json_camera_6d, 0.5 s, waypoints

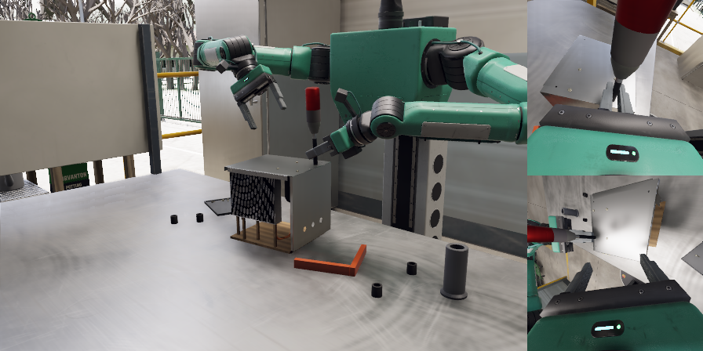R 9 -159 1245, 40 88 -24, -76 47 44, 90. L 121 -55 1147, -70 33 64, 56 -31 77, 10. Camera 438, -3 -97 -24
{"right": {"position": [0.009, -0.159, 1.245], "rotation": [-0.505, -0.007, -0.863, -0.765, 0.467, 0.443], "gripper": 0.090}, "left": {"position": [0.121, -0.055, 1.147], "rotation": [-0.454, -0.891, -0.032, 0.556, -0.311, 0.771], "gripper": 0.010}}

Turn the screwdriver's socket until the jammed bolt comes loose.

{"right": {"position": [0.008, -0.159, 1.245], "rotation": [-0.505, -0.006, -0.863, -0.765, 0.467, 0.444], "gripper": 0.090}, "left": {"position": [0.120, -0.054, 1.146], "rotation": [-0.460, -0.888, -0.025, 0.556, -0.310, 0.771], "gripper": 0.024}}
